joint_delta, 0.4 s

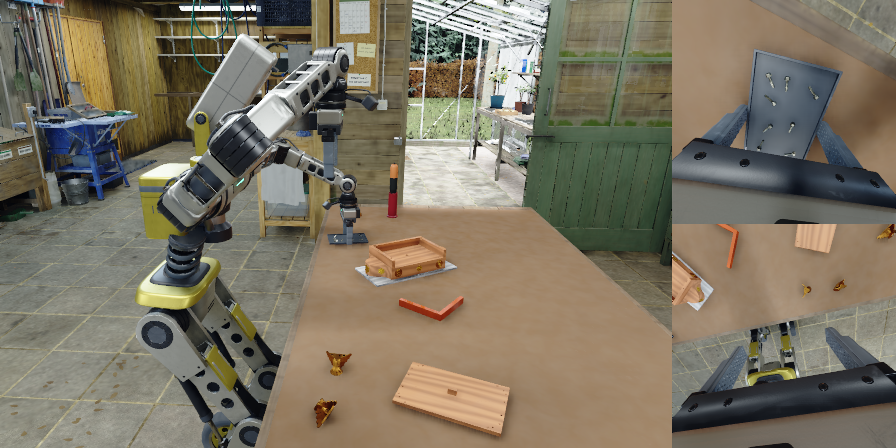R joints 132 40 -88 93 -54 115 -118, 364 -176 439, 0 0 -100, 0 -100 0, 110. L joints 92 81 -117 85 92 -65 14, 376 516 18, 0 0 -100, -17 98 0, 96. Torso joints 362. Base. Camera 436 -1165 646, -6 94 -32, 100 6 0

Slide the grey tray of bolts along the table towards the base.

R500502500502500499500500 L499542510643433489593484 B500500500
